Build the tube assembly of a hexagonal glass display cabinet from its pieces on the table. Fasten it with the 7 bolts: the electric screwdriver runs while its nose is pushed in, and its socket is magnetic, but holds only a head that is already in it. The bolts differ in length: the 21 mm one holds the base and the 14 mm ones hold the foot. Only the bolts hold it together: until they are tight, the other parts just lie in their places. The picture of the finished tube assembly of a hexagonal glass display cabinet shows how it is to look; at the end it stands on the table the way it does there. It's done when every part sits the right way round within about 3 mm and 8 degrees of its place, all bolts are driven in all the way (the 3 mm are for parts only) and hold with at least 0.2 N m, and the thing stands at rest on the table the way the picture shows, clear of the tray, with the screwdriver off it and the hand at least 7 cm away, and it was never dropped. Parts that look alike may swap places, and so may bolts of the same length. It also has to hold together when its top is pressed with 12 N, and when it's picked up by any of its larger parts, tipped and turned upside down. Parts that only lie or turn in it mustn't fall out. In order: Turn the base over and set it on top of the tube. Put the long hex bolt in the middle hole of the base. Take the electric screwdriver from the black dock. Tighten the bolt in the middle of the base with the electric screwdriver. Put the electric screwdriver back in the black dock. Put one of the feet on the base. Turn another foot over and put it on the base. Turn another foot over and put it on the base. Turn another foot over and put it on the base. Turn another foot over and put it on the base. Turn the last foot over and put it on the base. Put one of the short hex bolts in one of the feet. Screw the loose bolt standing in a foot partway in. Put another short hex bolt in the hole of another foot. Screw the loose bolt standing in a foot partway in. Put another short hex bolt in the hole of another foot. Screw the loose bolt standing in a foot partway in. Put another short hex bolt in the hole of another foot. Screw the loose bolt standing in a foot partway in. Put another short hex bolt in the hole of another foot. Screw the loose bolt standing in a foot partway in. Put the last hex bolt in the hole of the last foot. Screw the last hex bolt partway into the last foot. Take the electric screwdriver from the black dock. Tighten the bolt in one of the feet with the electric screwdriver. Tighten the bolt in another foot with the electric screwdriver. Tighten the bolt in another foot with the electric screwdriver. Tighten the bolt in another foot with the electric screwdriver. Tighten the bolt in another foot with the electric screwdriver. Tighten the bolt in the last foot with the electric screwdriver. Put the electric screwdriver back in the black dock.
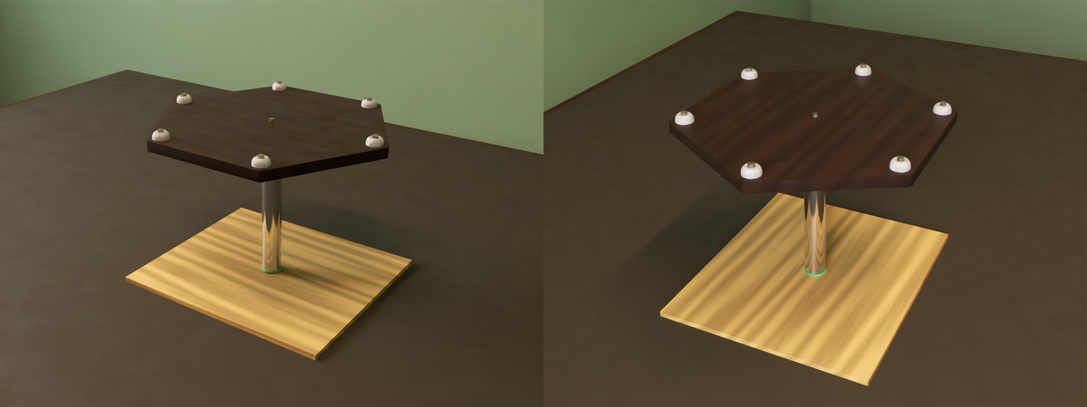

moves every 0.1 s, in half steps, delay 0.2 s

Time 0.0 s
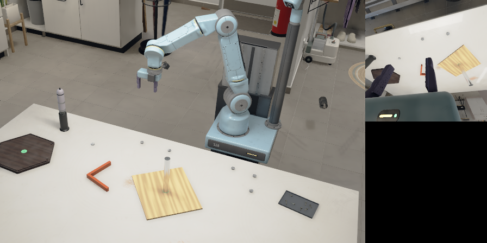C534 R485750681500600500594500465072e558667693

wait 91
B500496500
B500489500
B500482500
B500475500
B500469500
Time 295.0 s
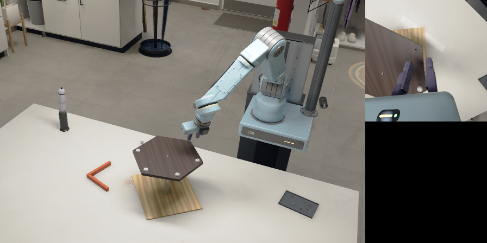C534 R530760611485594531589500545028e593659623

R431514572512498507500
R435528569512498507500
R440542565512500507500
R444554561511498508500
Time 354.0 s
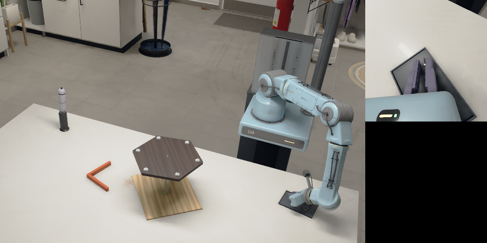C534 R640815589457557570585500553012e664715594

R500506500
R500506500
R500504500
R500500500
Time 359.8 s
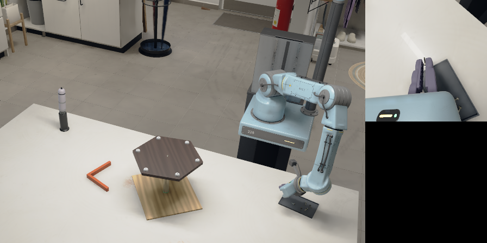C534 R624803587453568556575498566006e657696596

R407456491486474479500
R409456492486474479500
R408454493487472477500
R410456494487474477500
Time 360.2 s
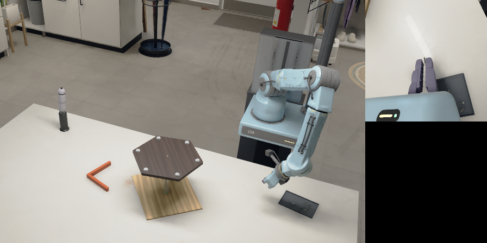C534 R604794585455581538560496580006e643680600

R411456493490474476500
R411454493493474476500
R413454492493474476500
R415458493494474477500
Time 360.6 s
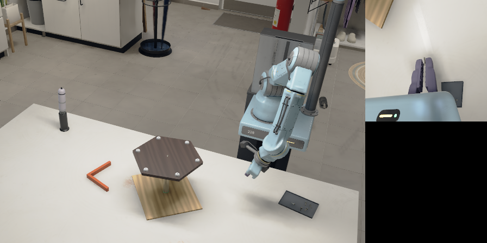C534 R584784584464591521541495591006e622667608

R415456493494476477500
R415456493497476476500
R414454495498474474500
R413454494498474474500
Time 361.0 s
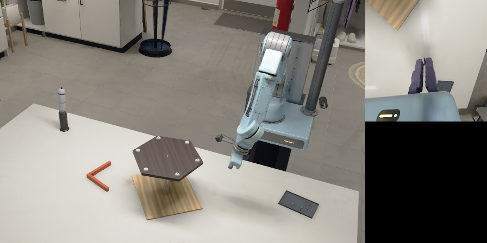C534 R566775583477597511522494597006e598659620

R412456495500474475500e421510541
R416458495502474476500
R433470498502478479500
R448484499502484483500
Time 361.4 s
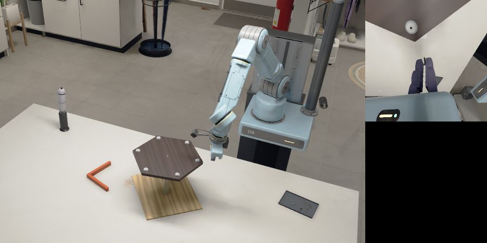C534 R547765582494600507501493600006e578659631

R467498498501490489500
R483504498500494496500
hold
hold
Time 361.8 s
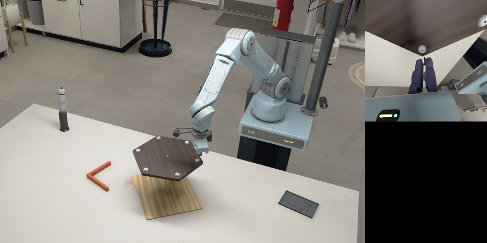C534 R535760581506599508488493599006e568664634

hold
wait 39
R500502500
R498502499
R498504499
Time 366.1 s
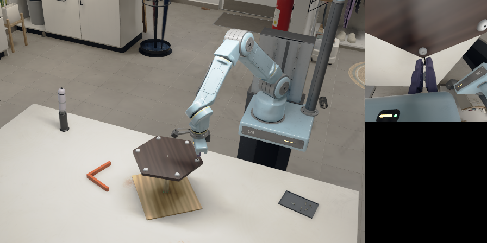C534 R534761581506599508487493599006e567664634

R498506499
R498508499
R496508498
R496508498498498499500
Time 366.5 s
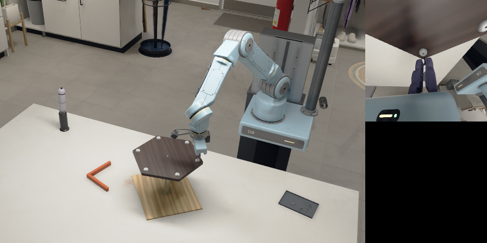C534 R534762581506599508487493599006e567665634

R498508499
R500506500
R501506498
R500506500
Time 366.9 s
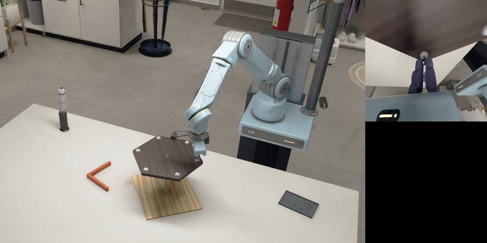C534 R533763581506600508486493599006e566666634

R500506500
R500506500
R500500500
hold
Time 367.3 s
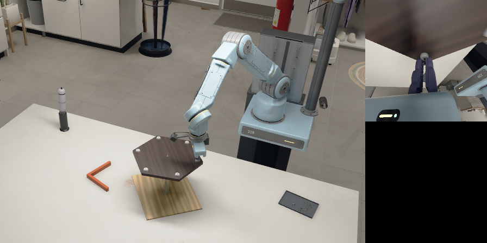C534 R533764581506600507486493599006e566666633

hold
hold
hold
hold
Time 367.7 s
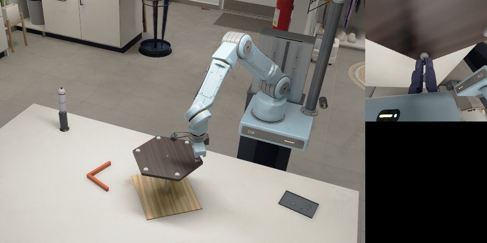C534 R533764581506600508486493599006e566666633

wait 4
R502502501
R503502499501500498500
R503502499502500488500
R500502500504500475500
R497502501505500469500
R496502500506500467500
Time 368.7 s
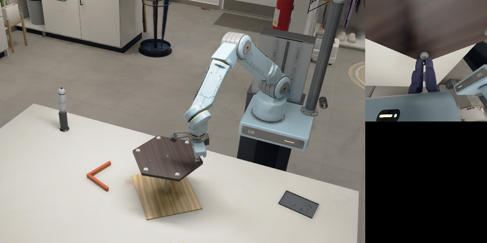C534 R534765581510599508485493599006e564668633

R496502498506500467500
R496504500506502467500
R496504500503502477500
R498506499
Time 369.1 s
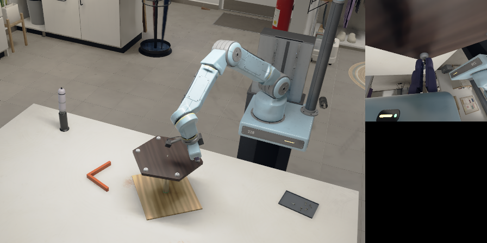C534 R533765581533594512484493598006e556677633

R500506500e488510505
R500506500
R499504502
R500502500e494504503
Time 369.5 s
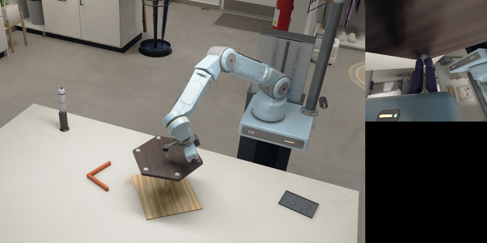C534 R533766580543589513484493598006e552682633

hold
hold
hold
hold
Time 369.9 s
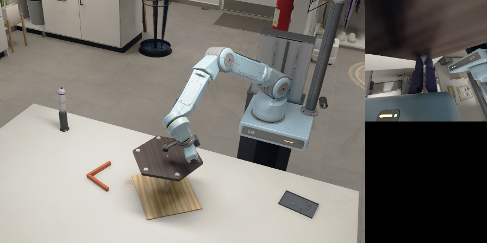C534 R533766581543589513484493598006e551683634

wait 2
R500502500500498500507
hold
R500500500500500500515
R500500500502500501512
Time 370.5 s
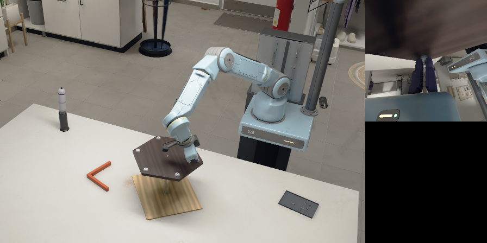C534 R533766581543589514483493598006e550683634

R500500500501500503500
R501498503495500513500
R502496505489500528500
R502494508487498536500
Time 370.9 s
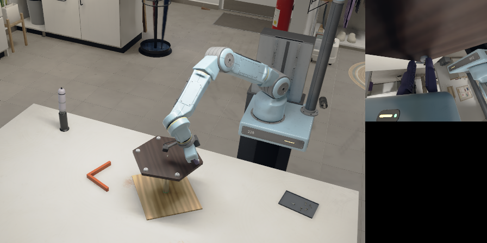C534 R532767581541590514483493598021e551683634

R502498505485498540500
R501500503485498540500
R502502501486498538500
R501502498491488525500
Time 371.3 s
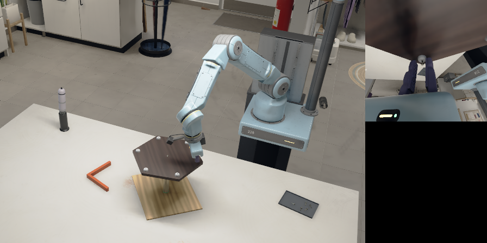C534 R533766582515599505484498599018e558671637

R498500499497476510500
R496500500499460502500
R496500500500446500500
R496500498500450500500
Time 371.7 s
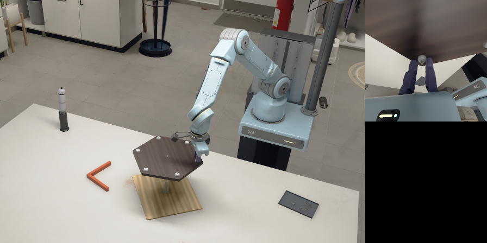C534 R533766582500600500471500596018e564665638

R497500496500462500500
R498500499500478500500
hold
hold
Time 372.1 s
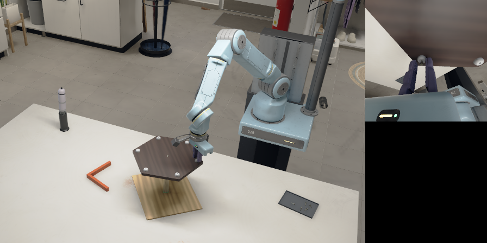C534 R532766582500600500442500581018e561666640

R500500500500500500500
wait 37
R504500497
R505500496
R506500494
hold
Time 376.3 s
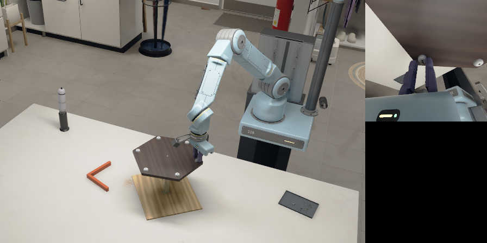C534 R533766581500600500440500580018e561666640

hold
R500500500500500500482
hold
hold
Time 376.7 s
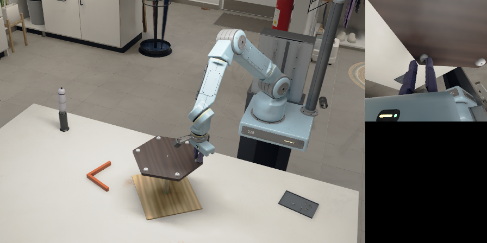C534 R533766581500600500440500580018e561666640

hold
hold
hold
hold
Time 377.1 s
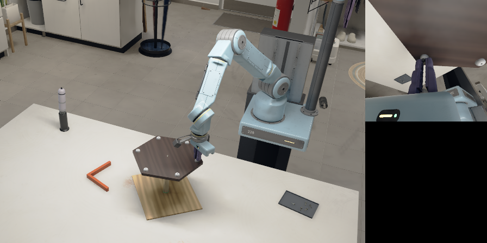C534 R533766581500600500440500580006e561666640

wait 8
R503500499
R507500499
R510500499
R510500499
R507502499
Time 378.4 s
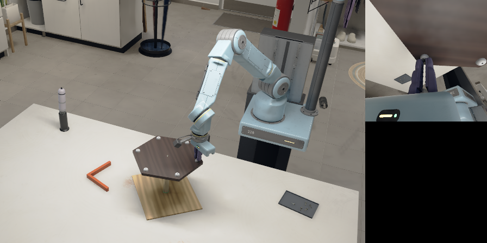C534 R534766581500600500440500580006e561666640

hold
R498504499
R496504498
R498506499
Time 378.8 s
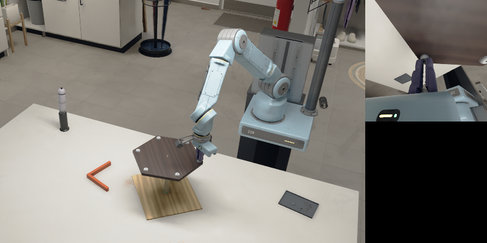C534 R535766580500600500440500580006e562665639

R503506499
R502506501
R503506504
R500506504
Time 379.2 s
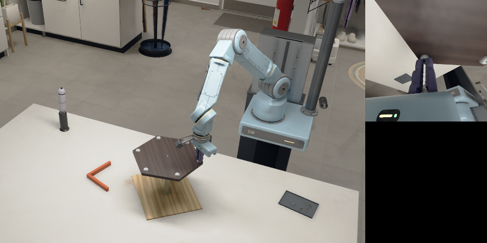C534 R535766580500600500440500580006e562666639

R498506504
R497506501
R499506497
hold
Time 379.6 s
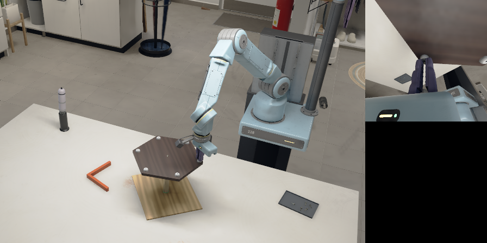C534 R535766580500600500440500580006e562665639

hold
R501504498
hold
hold
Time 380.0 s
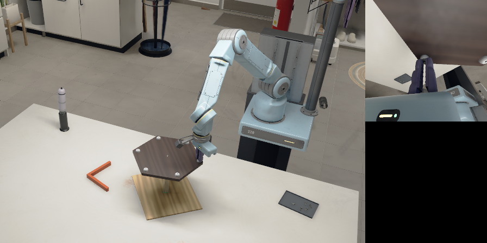C534 R535767581500600500441499580006e562666639

hold
hold
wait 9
R501504498502510501500
R501504498507530504500
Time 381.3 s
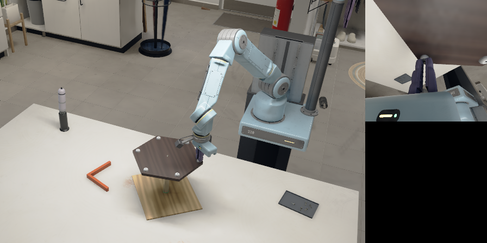C534 R535767581500600500440500580006e562666639

R501504498509556505500
R503504499505582503500
R503504499502600501500
R503504499500608500500
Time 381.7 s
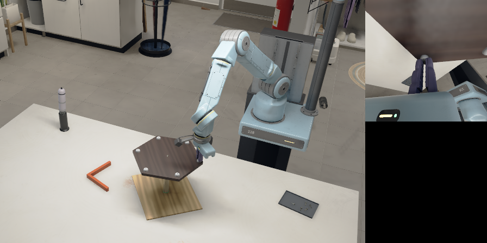C534 R535767581498600505460495591006e565665636

R503504499500606500500
R504504497502604501500
R504504497502606501500
R502504496500606500500
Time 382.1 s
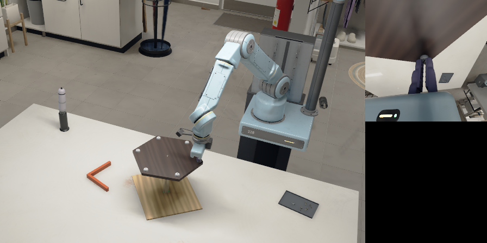C534 R536767581503600505535494594006e569665632

R502504496500606500500
R500504496502608501500
R500504496502606501500
R500504496500606500500e532500474
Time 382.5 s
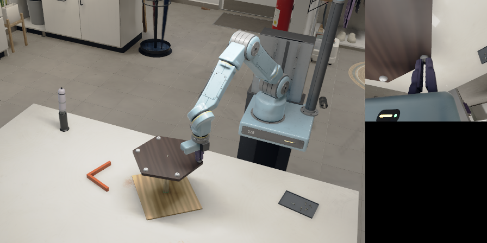C534 R536767580506600502591493541006e573664629

R500504496500608500500
R498504495502606501500
R498504495502606501500
R497504496500608500500
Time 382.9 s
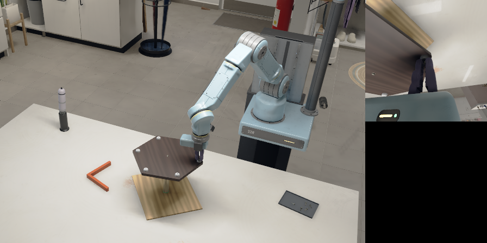C534 R537767580506600497593493464006e579664624

R497504496500608500500
R497504496500608500500
R496504498500606500500
R496504498500608500500
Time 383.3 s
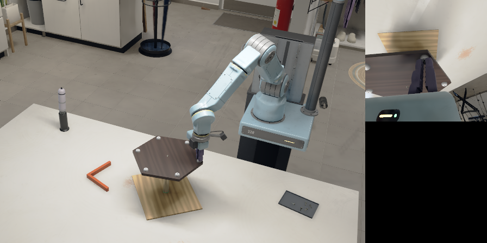C534 R536767579503600494539494408006e587665619

R496504498500608500500
R496504500500608500500
R497504501500606500500
R497504501500606500500
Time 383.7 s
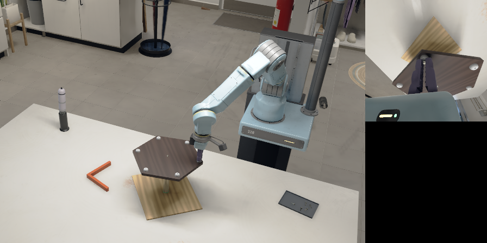C534 R536767579498600494461494408006e595668612

R497504501499606502500e543542458
R499504502499604502500
R499504502500608500500
R499504502500606500500
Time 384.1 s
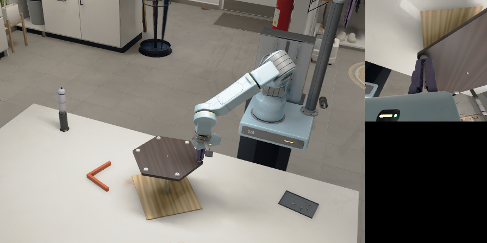C534 R535767579495600497408494462006e604674604

R499504502500606500500
R502504501500606500500
R502504501499606502500
R502504501499606502500
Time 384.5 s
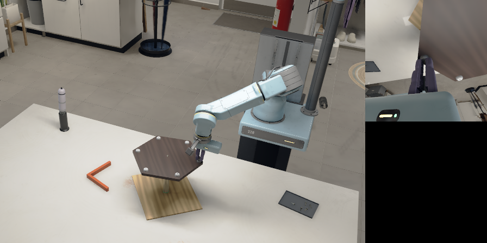C534 R535767580495600502409495540006e611684597

R503504499500606500500
R503504499500606500500
R503504499500596500500
R501504498500574500500e504548484
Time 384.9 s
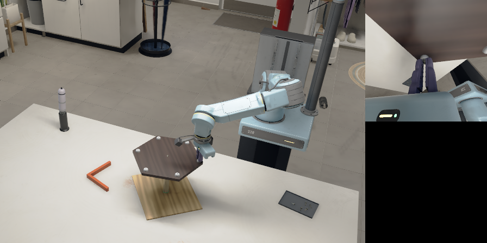C534 R535767581498600505465494593006e614695591

R501504498500550500500
Re505528491
R499504497499506502500
hold
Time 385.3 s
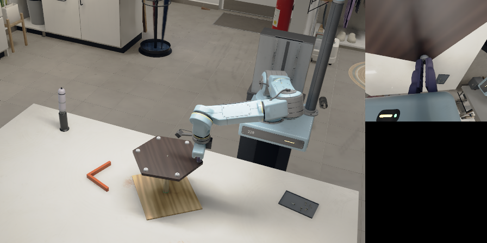C534 R536767581502600506520494598006e615704588

hold
hold
hold
hold
